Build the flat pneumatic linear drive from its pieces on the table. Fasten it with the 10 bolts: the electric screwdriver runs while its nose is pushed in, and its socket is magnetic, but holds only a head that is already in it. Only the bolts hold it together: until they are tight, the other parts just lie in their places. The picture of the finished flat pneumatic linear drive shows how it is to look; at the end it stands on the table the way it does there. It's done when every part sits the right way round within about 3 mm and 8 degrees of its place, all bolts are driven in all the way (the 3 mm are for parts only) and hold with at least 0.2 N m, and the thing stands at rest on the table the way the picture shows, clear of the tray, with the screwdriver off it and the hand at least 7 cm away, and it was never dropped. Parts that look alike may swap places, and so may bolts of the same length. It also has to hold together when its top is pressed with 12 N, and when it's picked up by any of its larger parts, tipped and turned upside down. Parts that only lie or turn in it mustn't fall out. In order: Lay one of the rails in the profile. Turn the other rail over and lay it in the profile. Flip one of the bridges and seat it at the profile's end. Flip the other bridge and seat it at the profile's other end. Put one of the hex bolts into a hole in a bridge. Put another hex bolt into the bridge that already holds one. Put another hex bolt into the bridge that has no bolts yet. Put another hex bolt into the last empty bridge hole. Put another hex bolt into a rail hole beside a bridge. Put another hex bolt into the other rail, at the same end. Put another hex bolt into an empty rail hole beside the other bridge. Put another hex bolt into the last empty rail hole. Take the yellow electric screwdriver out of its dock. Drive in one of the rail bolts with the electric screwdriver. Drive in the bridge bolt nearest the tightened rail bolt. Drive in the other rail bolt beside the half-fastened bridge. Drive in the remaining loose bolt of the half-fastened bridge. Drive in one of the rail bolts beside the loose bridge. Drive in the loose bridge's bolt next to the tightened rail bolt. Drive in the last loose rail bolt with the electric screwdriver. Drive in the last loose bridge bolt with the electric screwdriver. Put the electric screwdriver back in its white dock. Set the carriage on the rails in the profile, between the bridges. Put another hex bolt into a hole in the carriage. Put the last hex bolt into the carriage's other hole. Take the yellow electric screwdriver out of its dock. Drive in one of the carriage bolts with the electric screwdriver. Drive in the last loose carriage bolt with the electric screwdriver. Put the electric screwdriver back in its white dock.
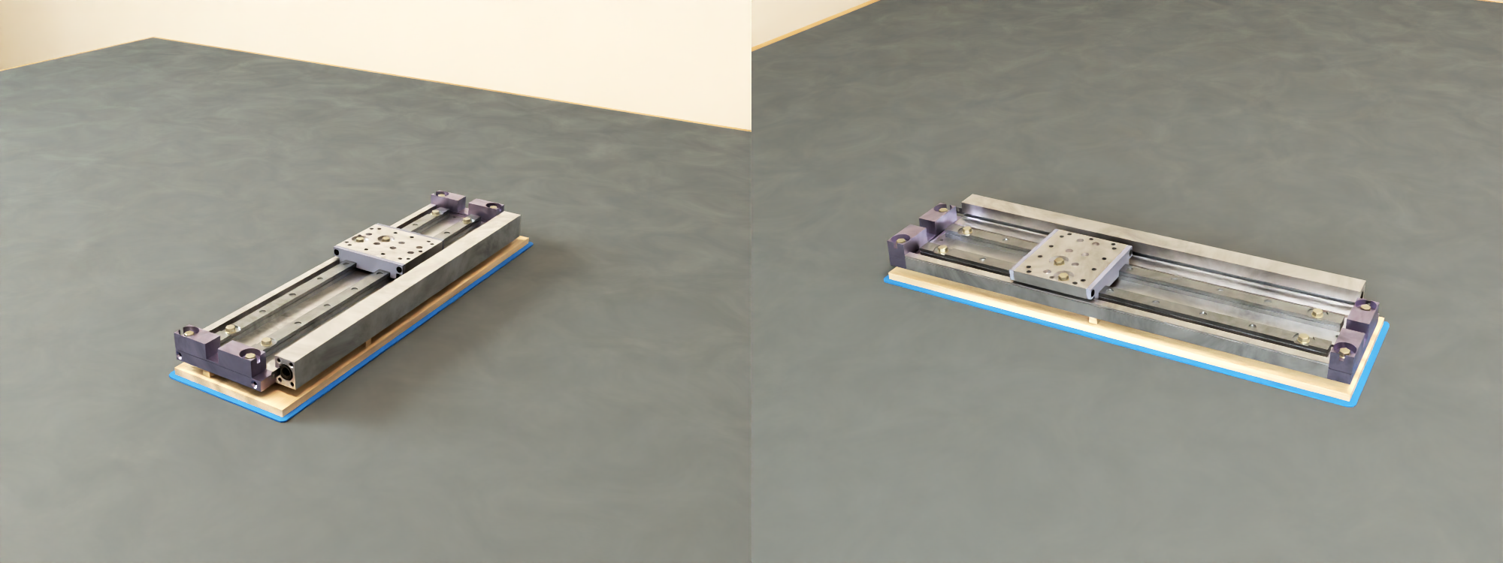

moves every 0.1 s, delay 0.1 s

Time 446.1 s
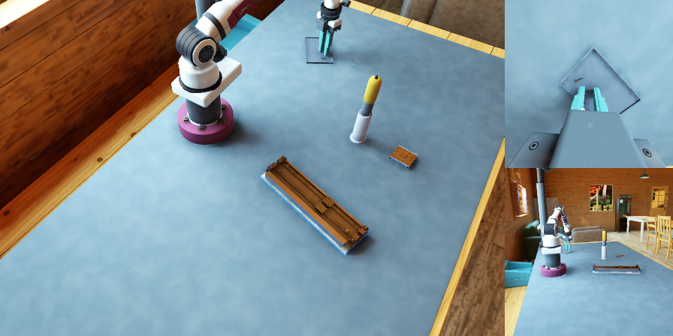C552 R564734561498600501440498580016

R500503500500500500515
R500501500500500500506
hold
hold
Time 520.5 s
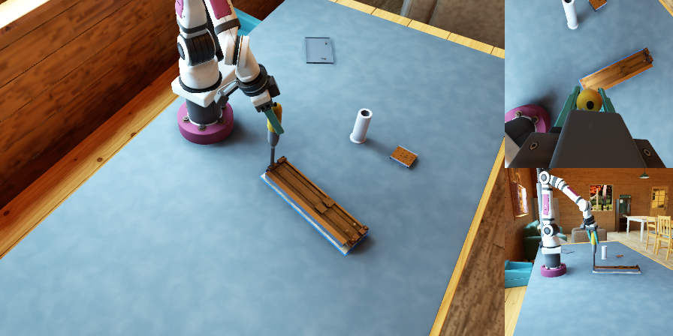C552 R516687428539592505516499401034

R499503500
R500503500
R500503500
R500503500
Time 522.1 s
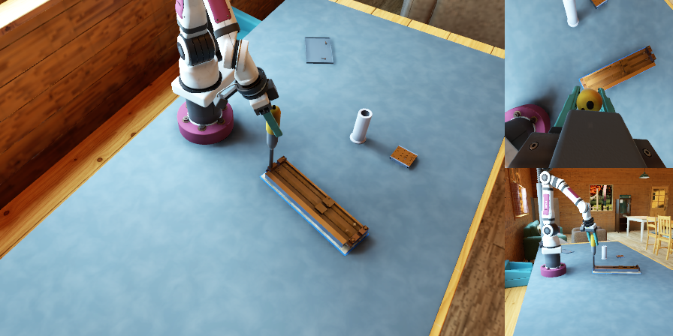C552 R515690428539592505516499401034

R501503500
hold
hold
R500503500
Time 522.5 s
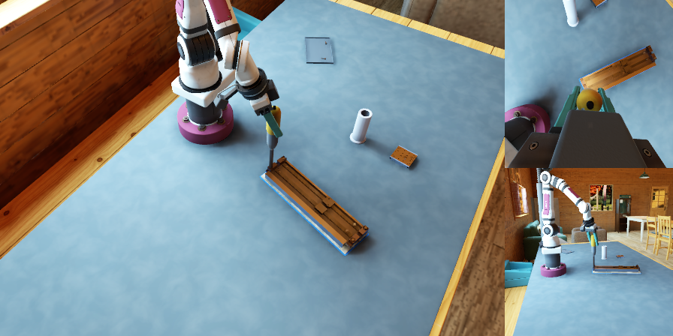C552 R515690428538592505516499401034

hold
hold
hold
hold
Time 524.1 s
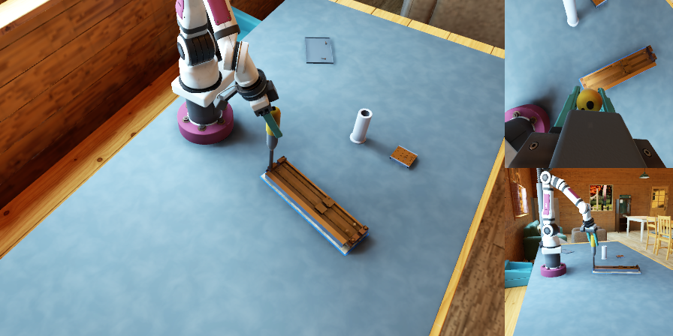C552 R515690428539592505516499401034

hold
hold
R501503500
hold
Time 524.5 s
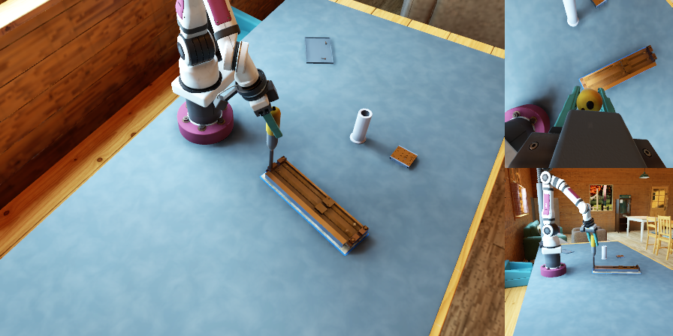C552 R515691428539592505516499401034

hold
hold
R500503501
hold
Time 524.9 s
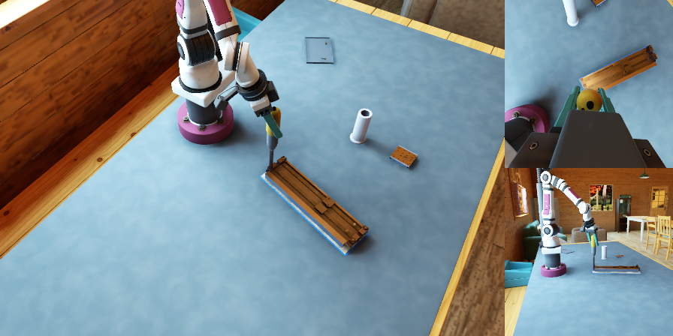C552 R515691428538592505516499401034

hold
hold
hold
hold
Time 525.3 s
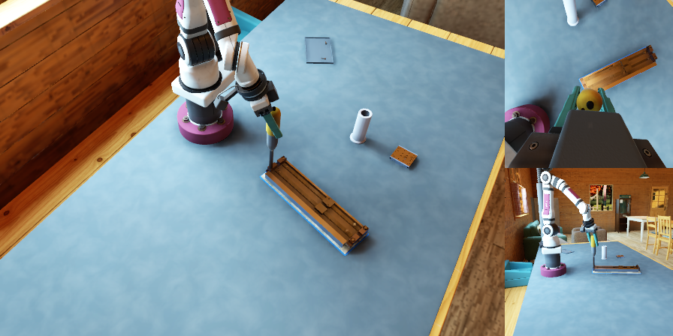C552 R515691428538592505516499401034

R500503500
hold
hold
hold
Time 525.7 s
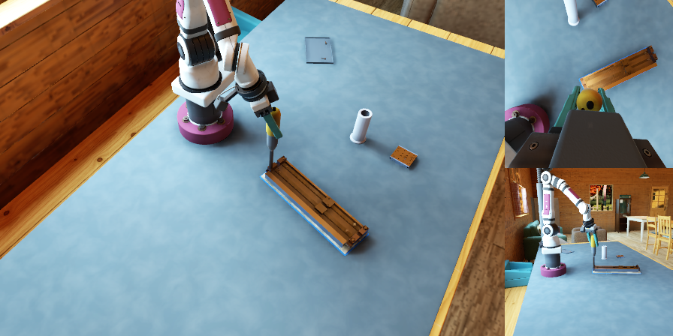C552 R515691428539592505517499401034

hold
hold
R500503500
hold
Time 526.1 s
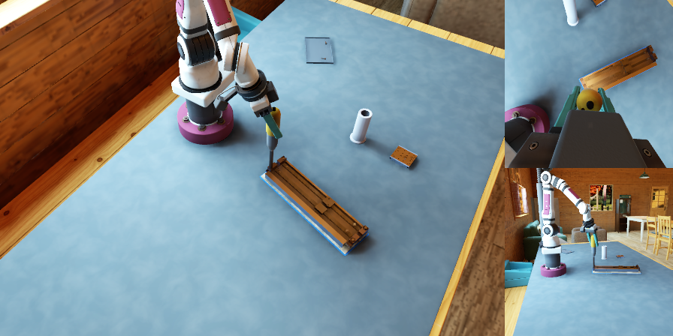C552 R515691428539592505516499401034

hold
hold
hold
hold
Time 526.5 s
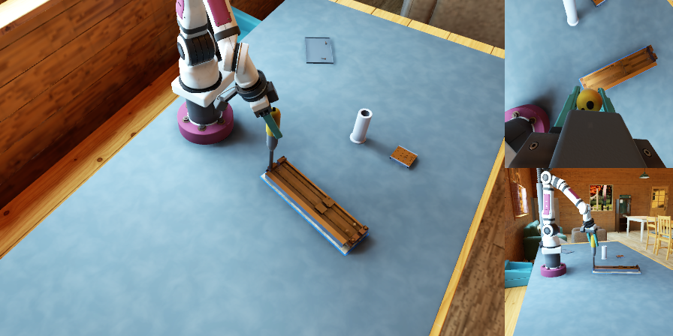C552 R515691428539592505516499401034

hold
hold
hold
hold
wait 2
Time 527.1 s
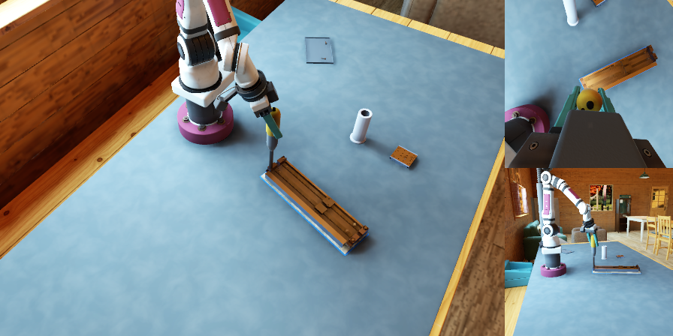C552 R515691428539592505516499401034

hold
hold
hold
hold
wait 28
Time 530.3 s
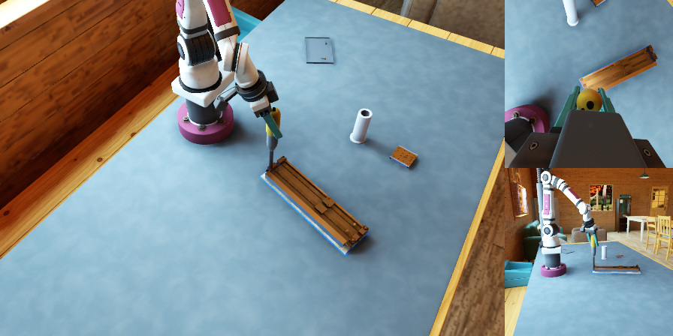C552 R515691428539592505516499401034

hold
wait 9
R501502500
R501499500
R500495501
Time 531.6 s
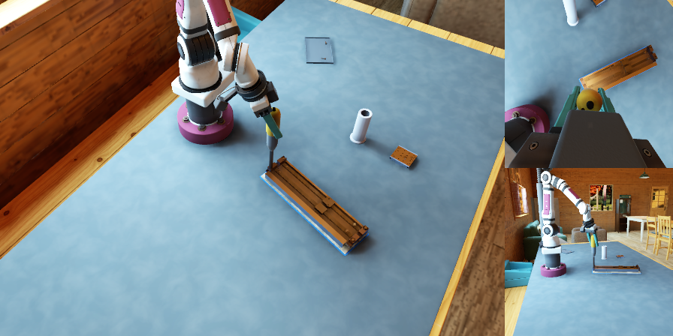C552 R515691428538592505516499401034

R502491499
R506486495500503500500
R511484488500506500500
R517484480500511500500
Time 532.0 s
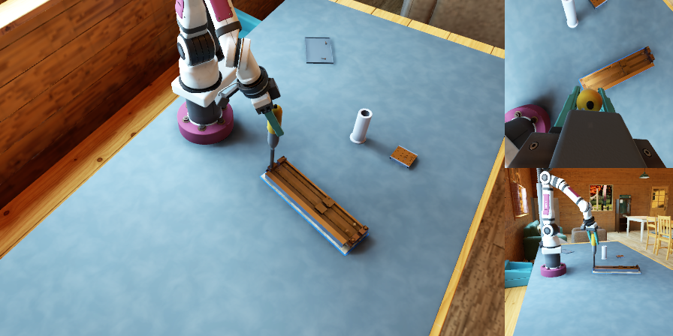C552 R516688428538592505515499401034

R524486473500514499500
R529488467499518499500
R533491463499520499500
R534493461499521499500
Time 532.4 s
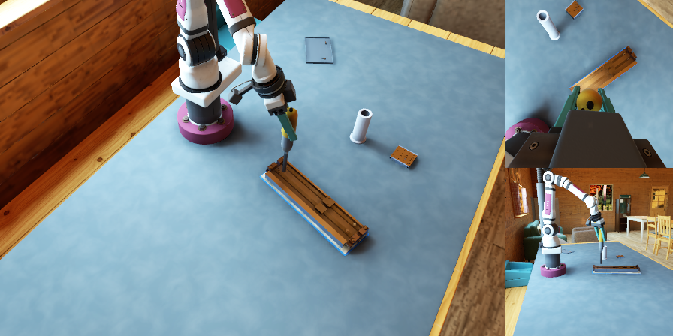C552 R526682417538593498496499400034

R535495460499521499500
R535497460499521499500
R535499459499521499500
R535501459499521499500
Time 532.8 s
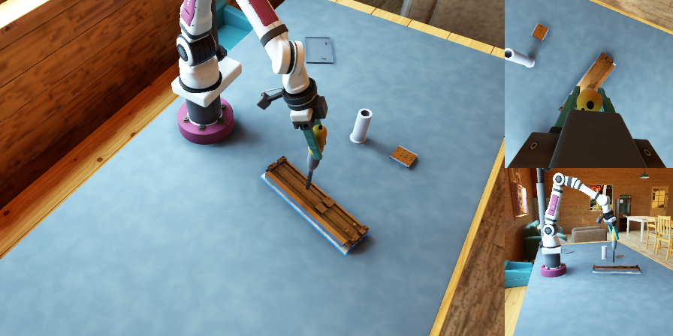C552 R541681401535593486466499406034

R534503460499521499500
R532505463498519499500
R528507468498517499500
R521509475499513499500
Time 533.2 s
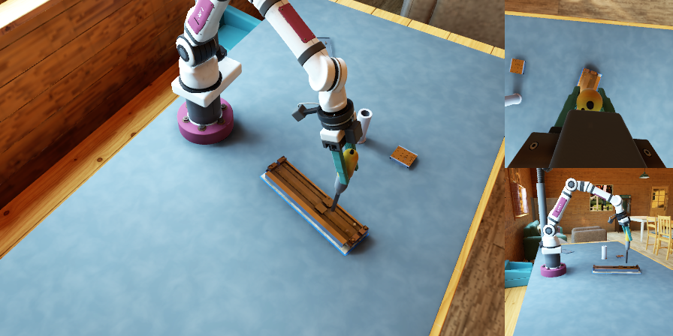C552 R555682385529593477441498420034

R513510482499509499500
R507508490499505499500
R503505497
R501502499
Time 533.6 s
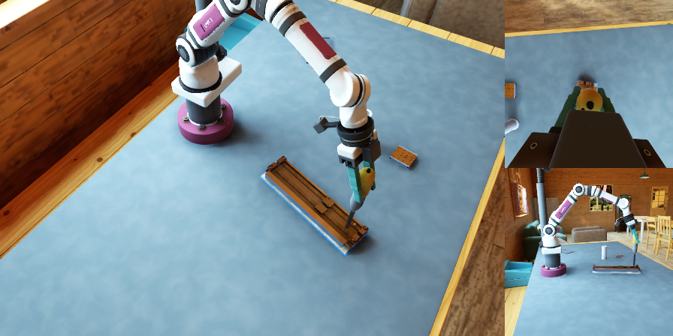C552 R562687377526592472429498429034

R500500500
hold
hold
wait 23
R500501500
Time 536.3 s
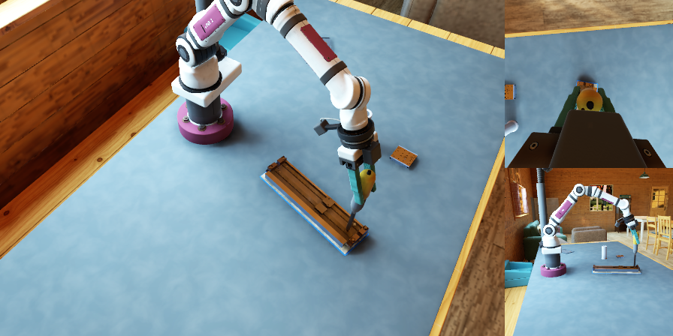C552 R562687377526592472429498429034

R500503500
R499505499
R499505499
R500504500
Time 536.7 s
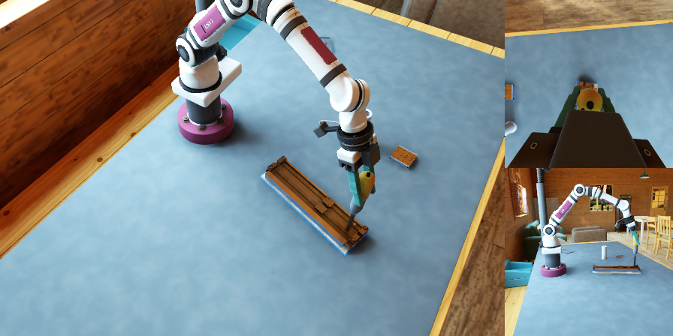C552 R562689376526592472429498429034

R500502501
R500503500500500500500
R500503500
R500503500
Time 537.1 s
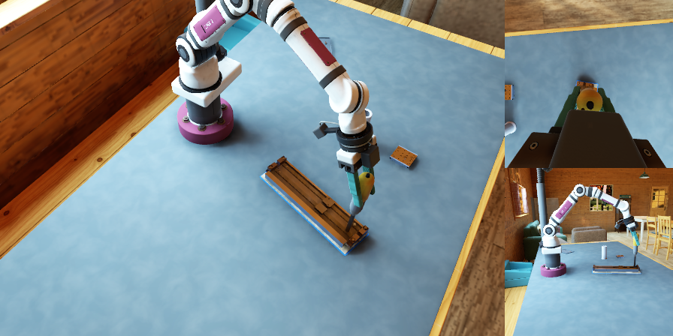C552 R562689376526592472429499429034

R500504500
hold
hold
R500504500
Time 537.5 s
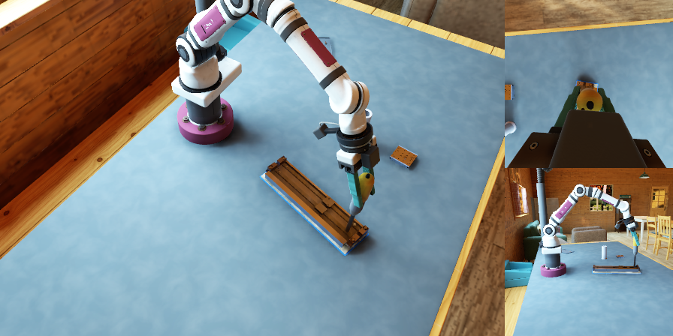C552 R562690376526592472429499429034

hold
R500503500
hold
R500504500
